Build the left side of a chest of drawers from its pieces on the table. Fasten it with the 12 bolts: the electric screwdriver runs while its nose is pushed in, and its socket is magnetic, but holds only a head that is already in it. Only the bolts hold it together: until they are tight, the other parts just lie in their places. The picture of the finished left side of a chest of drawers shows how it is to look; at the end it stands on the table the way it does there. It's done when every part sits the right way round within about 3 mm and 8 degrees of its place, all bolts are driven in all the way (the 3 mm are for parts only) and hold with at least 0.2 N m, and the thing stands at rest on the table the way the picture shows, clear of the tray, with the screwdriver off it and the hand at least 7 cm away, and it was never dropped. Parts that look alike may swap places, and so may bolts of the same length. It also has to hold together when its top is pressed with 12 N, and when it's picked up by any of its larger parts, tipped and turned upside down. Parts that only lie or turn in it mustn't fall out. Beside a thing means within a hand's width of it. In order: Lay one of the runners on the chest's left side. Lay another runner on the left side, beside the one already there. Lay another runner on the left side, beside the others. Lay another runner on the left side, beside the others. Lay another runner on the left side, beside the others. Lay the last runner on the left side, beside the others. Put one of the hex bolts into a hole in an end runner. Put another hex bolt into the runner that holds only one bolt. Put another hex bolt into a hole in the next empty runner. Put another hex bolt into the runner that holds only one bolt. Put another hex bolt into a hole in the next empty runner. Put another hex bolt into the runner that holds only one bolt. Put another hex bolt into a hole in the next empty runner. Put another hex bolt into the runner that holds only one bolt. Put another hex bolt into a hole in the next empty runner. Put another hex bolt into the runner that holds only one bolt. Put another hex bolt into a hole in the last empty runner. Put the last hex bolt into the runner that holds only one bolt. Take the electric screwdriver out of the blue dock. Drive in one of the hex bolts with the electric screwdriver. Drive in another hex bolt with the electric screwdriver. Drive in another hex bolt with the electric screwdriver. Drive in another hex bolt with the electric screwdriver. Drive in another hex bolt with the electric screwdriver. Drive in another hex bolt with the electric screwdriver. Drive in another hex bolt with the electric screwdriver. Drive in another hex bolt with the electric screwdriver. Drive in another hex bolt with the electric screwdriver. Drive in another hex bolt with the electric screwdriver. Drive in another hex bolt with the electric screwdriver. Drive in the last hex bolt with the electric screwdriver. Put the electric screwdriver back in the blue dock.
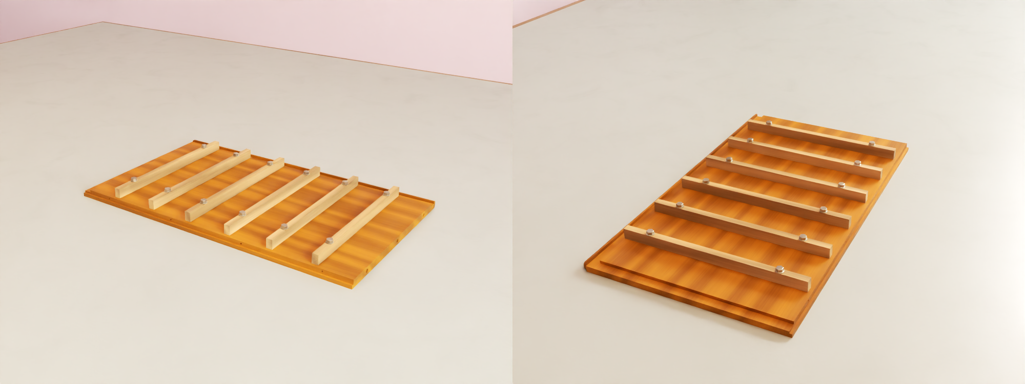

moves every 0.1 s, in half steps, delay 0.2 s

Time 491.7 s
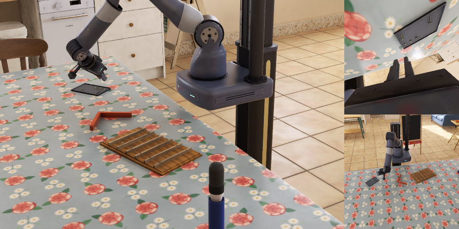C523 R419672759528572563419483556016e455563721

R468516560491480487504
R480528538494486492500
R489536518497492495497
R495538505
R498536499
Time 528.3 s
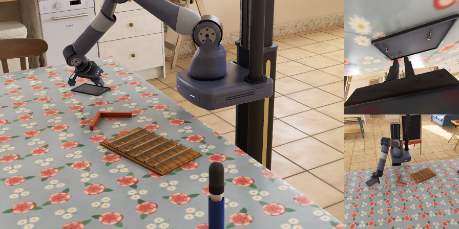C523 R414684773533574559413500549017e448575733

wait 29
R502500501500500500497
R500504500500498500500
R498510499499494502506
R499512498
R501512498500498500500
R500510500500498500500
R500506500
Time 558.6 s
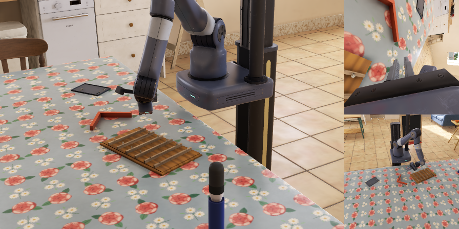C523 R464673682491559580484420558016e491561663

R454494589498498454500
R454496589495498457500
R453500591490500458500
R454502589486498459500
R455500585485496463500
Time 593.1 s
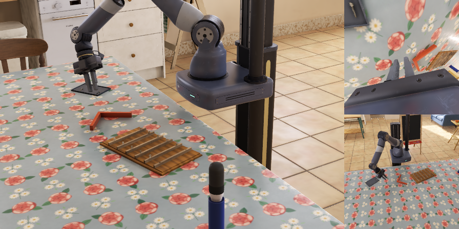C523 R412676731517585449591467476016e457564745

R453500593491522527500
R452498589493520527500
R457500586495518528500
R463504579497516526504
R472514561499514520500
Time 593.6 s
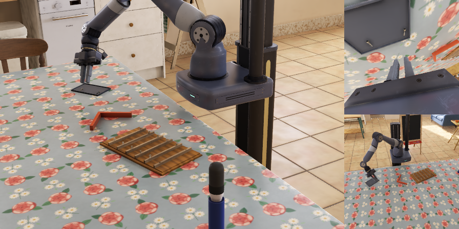C523 R399676757486579441590486460016e460570762

R479524540498510514500
R491530520500504508497
R498530508
R499522502
R500512500
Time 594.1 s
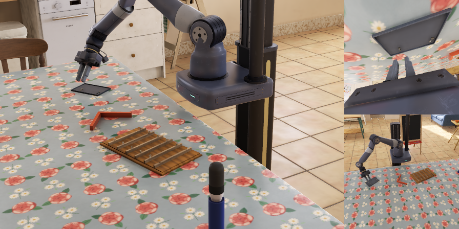C523 R392681772467574442587500451017e461578771

hold
hold
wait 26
R501500498500500500497
R503504497500502500500
R505508495500504500496
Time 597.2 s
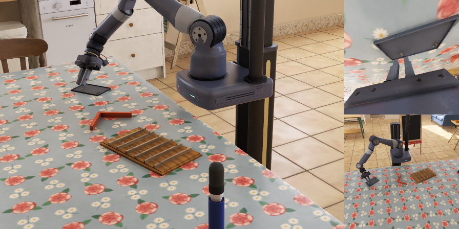C523 R392684772467575442587500451017e460581772

R505512495499504502500
R503514495499504502500
R503512497
R502510499
hold
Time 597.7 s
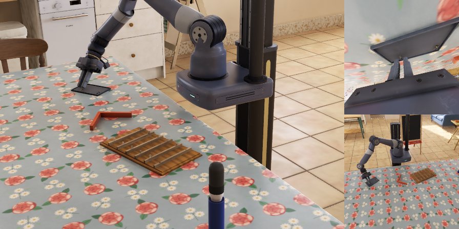C523 R392687771465574443585500448012e460581772

R500500500502500501488
hold
hold
hold
hold
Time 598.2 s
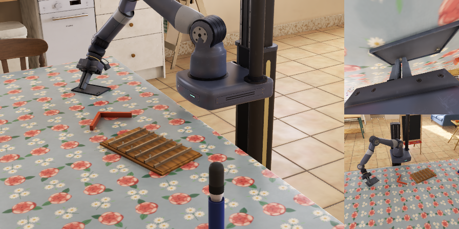C523 R392688771465574443585501448006e460582772

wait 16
R502496499
R502488499
R503476497501500498500
R506466493499500498500
R513460483498498493500
R523462467499496487500
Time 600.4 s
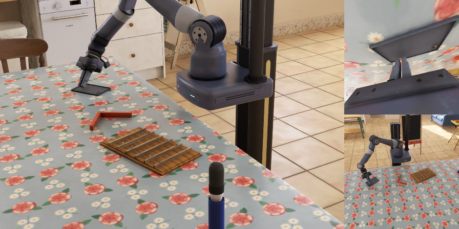C523 R393685771465575443585500448006e460580771

R539470448499492481500
R553480433500490475500
R561488427501488471500
R563492419501486471500
R561496419504484470500
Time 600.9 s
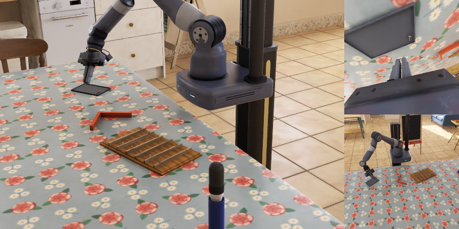C523 R404677756484579441587483454006e462568762

R561496419506484470500
R563496417508482471500
R559496418509480473500
R557496418511478474500
R559496416513476474500
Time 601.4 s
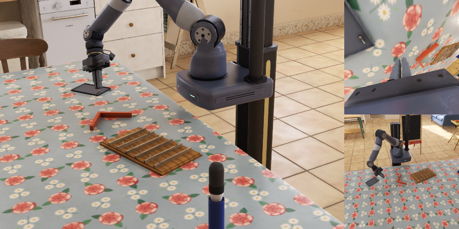C523 R420676733515583446586462466006e460562748

R561496417516474477500
R561496417518472480500
R560496421519470482500
R559496425521468483500
R557494424522468487500
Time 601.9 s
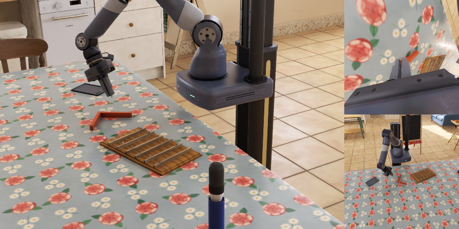C523 R434676713542584464584449479006e459559732

R559494425523466490500
R559496427524464494500
R559496427523462498500
R559496425523462500500
R557498424524462502500
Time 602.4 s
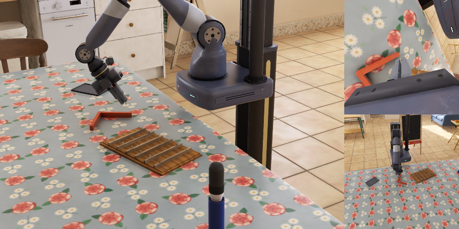C523 R449675691556583500583444494006e462557708

R555498426523462506500
R555498426520462509500
R555496426519460513500
R553496425517462515500
R553496423514462518500
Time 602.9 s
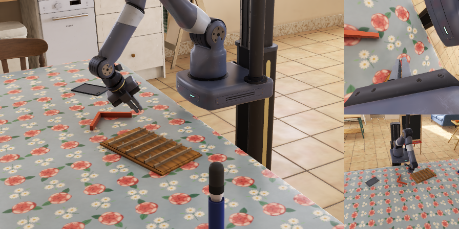C523 R466674668542581540585449515006e478558678

R552496427513464520500
R554494427511464521500
R556496428508466525500
R559494427505468526500
R559494425501470527500
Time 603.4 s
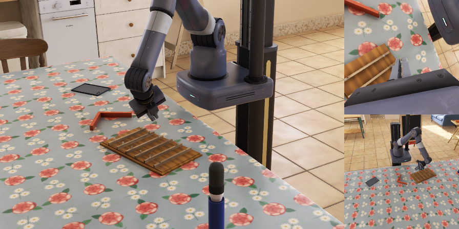C523 R479673649512580558584461537006e494559663

R557496424497472526500
R555498424495474528500
R556498422492476529500
R554500427491478527500
R549506439492482523500
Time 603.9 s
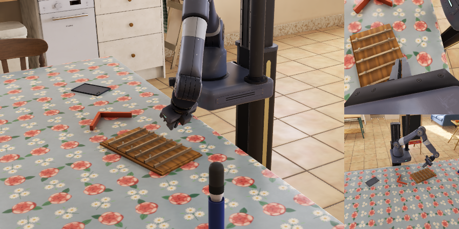C523 R494672627474578557579483559006e516563652

R537518454492486516500
R523528469493492511500
R509532488497496505500
R502530499
R502520501
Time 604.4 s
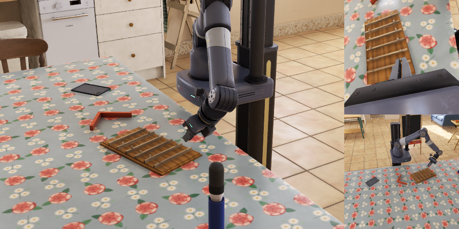C523 R504677613455576547572500570006e530571645

R502512501
R499504502
hold
hold
hold
hold
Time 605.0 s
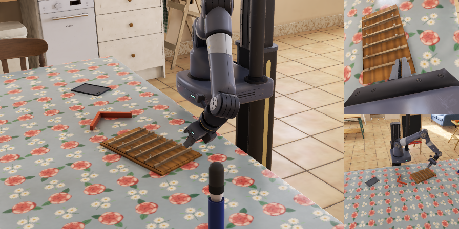C523 R505681613454576547571500570006e530575643

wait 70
R499500502
R499508504
R497516505
hold
hold
hold
R499500502
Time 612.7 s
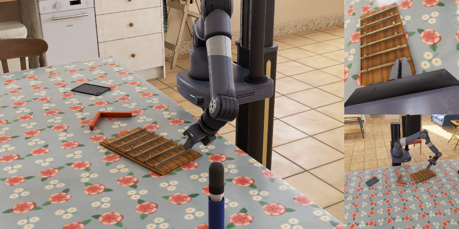C523 R504684614454576547571500570006e530576643

hold
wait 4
R499502502
R499506502
R499508502
R501508502
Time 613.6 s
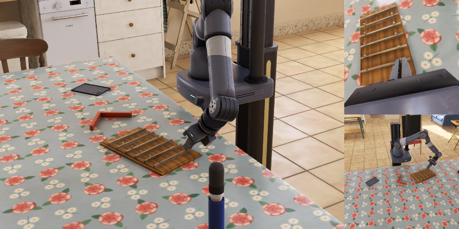C523 R504684614454576547571500570006e530576643

R501508502
R500508500
hold
R499500502
R499500502
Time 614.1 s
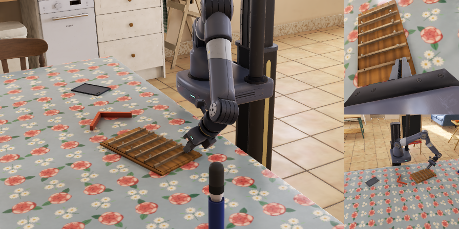C523 R504686614454576547571500570006e530578642

hold
hold
hold
hold
hold
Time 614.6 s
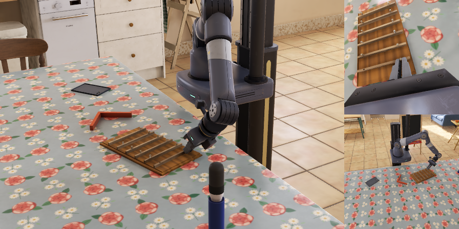C523 R504687614454576547571500570006e530578642

R499500502499500502514
R499500502499500502510
hold
hold
hold
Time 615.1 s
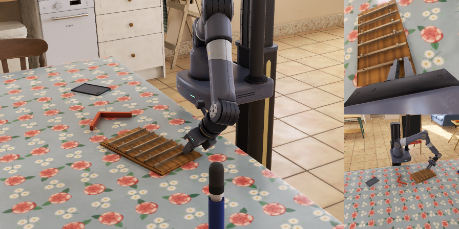C523 R504687614454575547571501570018e530578642

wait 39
R499496502
R499488502
R499478504501500498500
R496468509501502496500
R489464520502506492500
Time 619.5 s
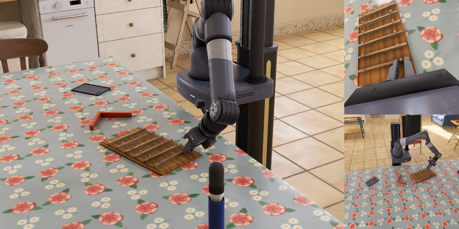C523 R504686614454575547571501570016e530578642

R477466539506510487500
R464474557509514480500
R454486571509518473500
R448494581508522471500
R447498585506526469500
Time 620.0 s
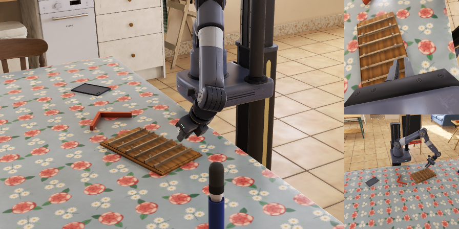C523 R498677623468578554576488563016e520567648

R448498586504530468500
R447498585500532469500
R447498583495532472500
R445496583493536473500
R446494581490538475500
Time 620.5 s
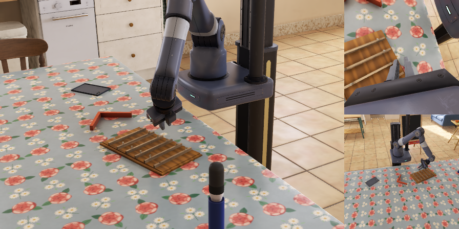C523 R485677644503580560583465544016e502562656

R448496581487538478500
R450500578485538479500
R451502576482540483500
R450500578479542486500
R455498577478542488500
